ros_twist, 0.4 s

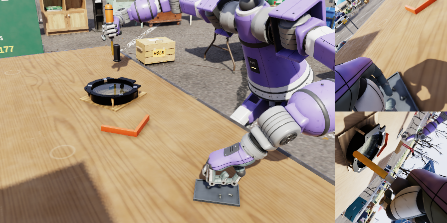R 501 -534 221, 99 10 -14, -11 99 -10, 0, tips 36 65 102, 20 35 72, 5 34 72, -9 29 69. L 514 383 22, 0 1 -100, -75 66 0, 0, tips 18 -36 107, 19 -58 108, 7 -43 75, -10 -40 66. Base. Camera 944 815 531, -47 -76 -45, -86 51 2

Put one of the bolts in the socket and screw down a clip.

right_twist: {linear: {x: 0.000, y: 0.000, z: 0.000}, angular: {x: 0.00, y: 0.00, z: 0.00}}
right_gripper: {position: 0.000}
right_thumb: {thumb_x: 0.000, thumb_y: 0.000, thumb_z: 0.000}
right_index: {index_x: 0.000, index_y: 0.000, index_z: 0.000}
right_middle: {middle_x: 0.000, middle_y: 0.000, middle_z: 0.000}
right_ring: {ring_x: 0.003, ring_y: 0.000, ring_z: 0.000}
left_twist: {linear: {x: -0.020, y: -0.029, z: -0.032}, angular: {x: 0.00, y: 0.01, z: -0.57}}
left_gripper: {position: 0.000}
left_thumb: {thumb_x: 0.000, thumb_y: 0.000, thumb_z: 0.000}
left_index: {index_x: 0.000, index_y: 0.000, index_z: 0.000}
left_middle: {middle_x: 0.000, middle_y: 0.000, middle_z: 0.000}
left_ring: {ring_x: 0.000, ring_y: 0.000, ring_z: 0.000}
cmd_vel: {linear: {x: 0.000, y: 0.000}, angular: {z: 0.000}}
